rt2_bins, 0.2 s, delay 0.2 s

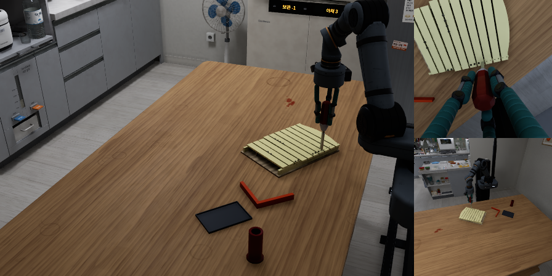R 409 -303 161, 0 -1 -100, -5 -100 1, 32. Base. Camera 192 1249 945, 34 -80 -49, -92 -39 -2

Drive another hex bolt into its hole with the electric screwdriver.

0 128 128 126 128 128 128 216 128 128 128
